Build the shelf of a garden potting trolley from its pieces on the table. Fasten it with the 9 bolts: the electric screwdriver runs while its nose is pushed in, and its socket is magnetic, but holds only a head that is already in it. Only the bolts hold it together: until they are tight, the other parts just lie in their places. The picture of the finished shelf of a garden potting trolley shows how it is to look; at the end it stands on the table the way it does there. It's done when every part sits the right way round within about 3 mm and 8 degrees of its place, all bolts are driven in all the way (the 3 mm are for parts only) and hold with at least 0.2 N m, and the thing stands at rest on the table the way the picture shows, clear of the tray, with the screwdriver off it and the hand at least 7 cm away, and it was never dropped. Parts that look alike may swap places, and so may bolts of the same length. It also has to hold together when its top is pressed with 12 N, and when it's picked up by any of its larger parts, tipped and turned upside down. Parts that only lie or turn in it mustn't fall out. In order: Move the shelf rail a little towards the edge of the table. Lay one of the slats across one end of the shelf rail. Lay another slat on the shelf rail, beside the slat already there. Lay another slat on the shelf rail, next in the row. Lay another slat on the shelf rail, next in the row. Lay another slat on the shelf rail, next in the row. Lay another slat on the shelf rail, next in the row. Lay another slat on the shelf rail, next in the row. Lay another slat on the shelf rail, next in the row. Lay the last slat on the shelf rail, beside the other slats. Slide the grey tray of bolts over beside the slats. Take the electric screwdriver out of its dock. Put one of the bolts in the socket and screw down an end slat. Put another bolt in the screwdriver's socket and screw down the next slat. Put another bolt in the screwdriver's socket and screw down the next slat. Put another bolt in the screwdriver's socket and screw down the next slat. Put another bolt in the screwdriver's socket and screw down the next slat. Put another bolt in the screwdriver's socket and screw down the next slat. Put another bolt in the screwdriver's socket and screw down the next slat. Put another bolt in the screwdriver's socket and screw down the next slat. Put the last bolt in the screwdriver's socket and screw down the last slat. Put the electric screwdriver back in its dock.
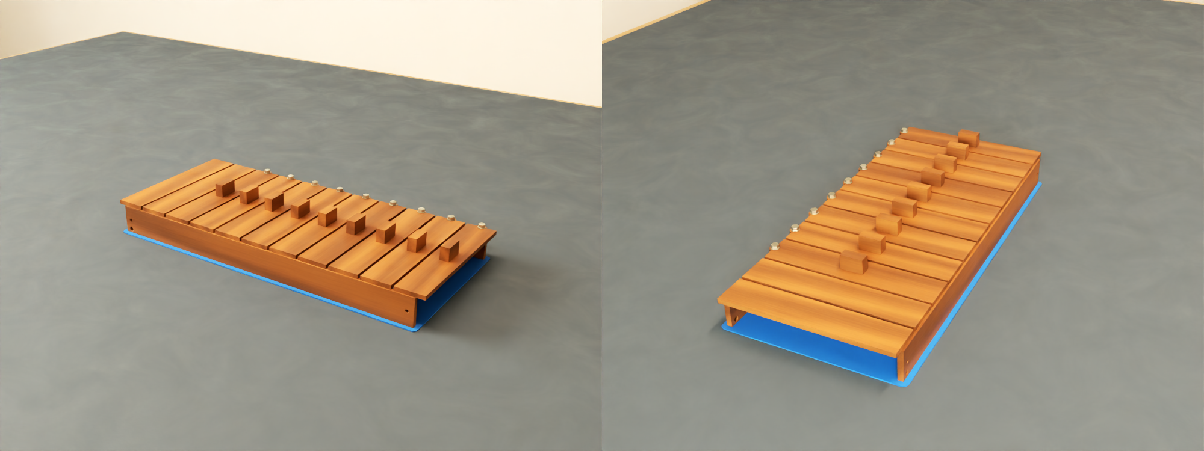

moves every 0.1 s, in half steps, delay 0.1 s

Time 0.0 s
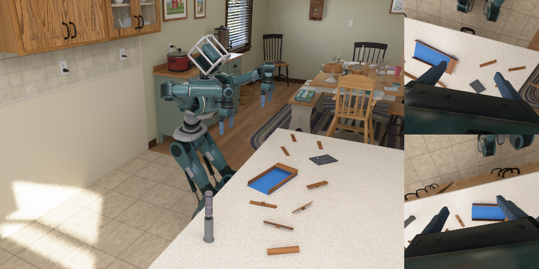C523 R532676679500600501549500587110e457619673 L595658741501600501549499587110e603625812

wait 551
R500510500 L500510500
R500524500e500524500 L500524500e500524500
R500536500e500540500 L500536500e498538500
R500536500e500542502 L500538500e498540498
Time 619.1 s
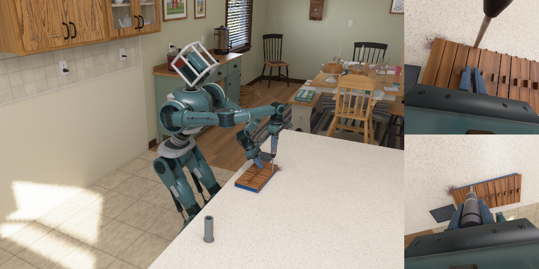C523 R598700680500600499445500417033e530648649 L585739687550581468446500416007e583698775

hold
R502508498500500500500 L500512502
R502508498
L500514502
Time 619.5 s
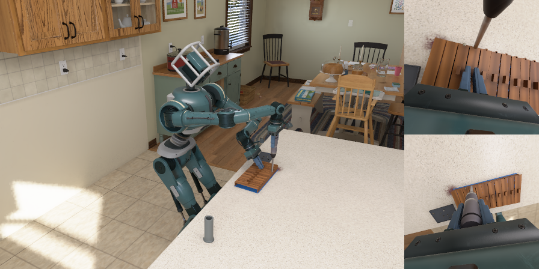C523 R598700680500600499445500416033e529648649 L585739687550581468446500416007e583698775

hold
hold
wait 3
Re502514498 Le439588511
hold
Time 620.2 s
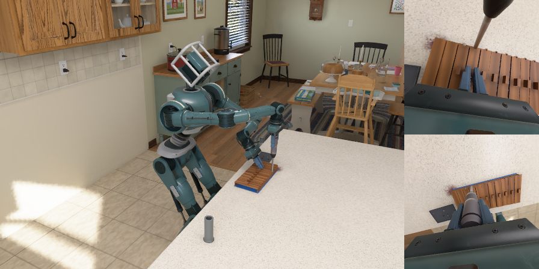C523 R598700680500600499445500417033e529648649 L585739687550581468446500416007e583698775

hold
L500512500
hold
hold
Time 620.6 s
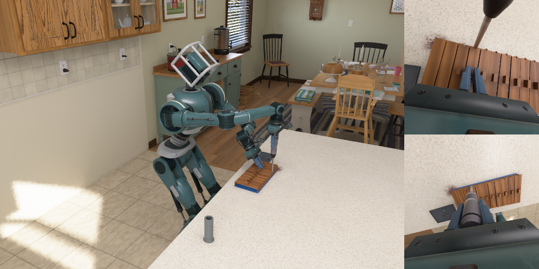C523 R598700680500600499445500417033e530650649 L585739687550581468446500416007e576709776

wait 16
R502504500
R502500500
R502492500
R502482498
R502464500
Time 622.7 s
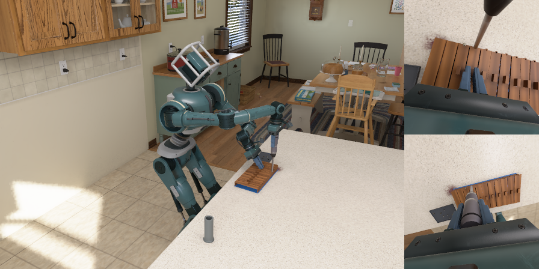C523 R598700680500600499445500417033e530649649 L585739687550581468446500416007e576709776

R502454500 L500512500502500502514
R500464502 L500508500502500502511e504494501
R500478500 L500506500
L500504502e513486501
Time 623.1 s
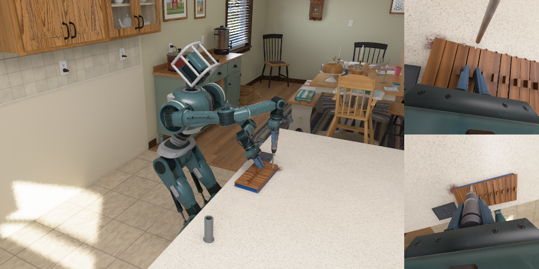C523 R598693680500600499445499417033e530646650 L585739687550581468446500416016e576708776

R500496500 L498502502
hold
L498500500e506492501
L498494500
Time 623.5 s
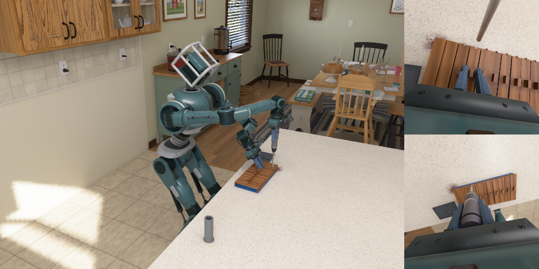C523 R598692680500600499445499417033e530645650 L584739687549581469446500416018e578706776

L497482503500500500495e516478499
L489464506e526460497
L487452517502502502491e535446501
L495462544514512507500
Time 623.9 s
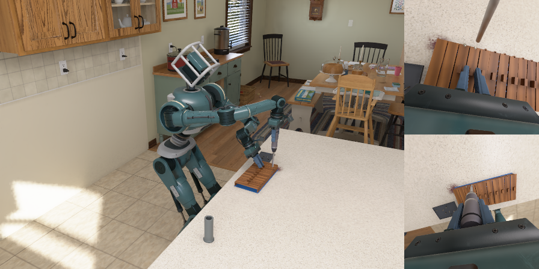C523 R598692680500600499445499417033e530645650 L583735688549581469446500416013e581701776

L509480572525524511500
L521498590530530516500
L527508597533534520500
L530512600533536522500
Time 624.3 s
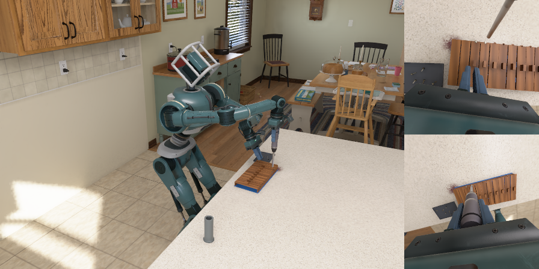C523 R598692680500600499445500417033e530645650 L584730701539588474435507425008e586692786

L529510598531538522500
R500498500 L528512600527538523500
L528510600525538523500
L527510599524538526500
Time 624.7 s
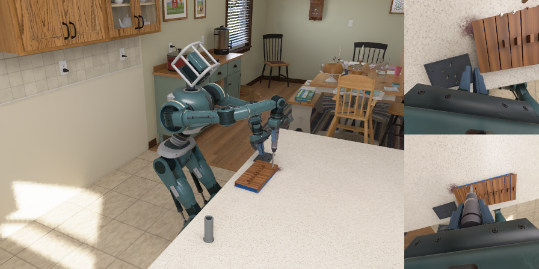C523 R598692680500600499445500417033e530645650 L590732722519597487416509447008e586685804

L525512591521538524500
L518524566514528517500
L510534539508516510500
L504532518
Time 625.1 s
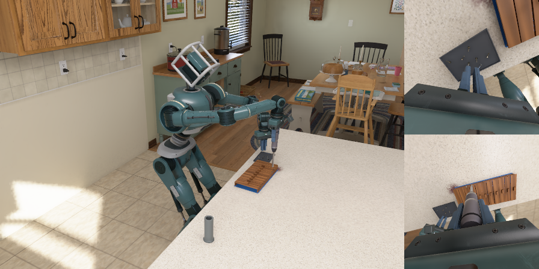C523 R598692680500600499445500417033e530645650 L595735740501600498404500470008e583680816

L503522505
hold
hold
hold
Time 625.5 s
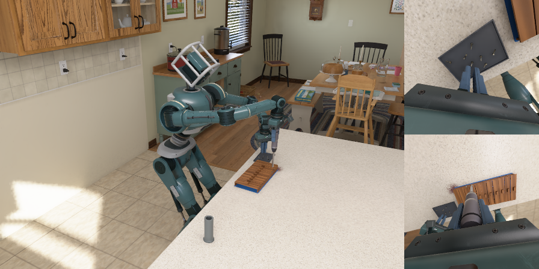C523 R598692680500600499445499417033e530645650 L596740743499600500404499473008e583681816

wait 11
L498502500
L498506500
L500512502500498500500
L499520504500494500500
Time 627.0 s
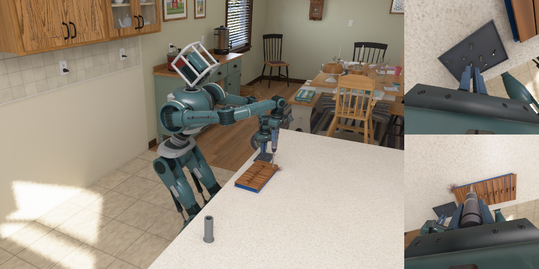C523 R598692680500600499445499417033e530645650 L595740743499600500404499473008e583681816

L497526505500492500500
L499526504
L500520502
L500512500
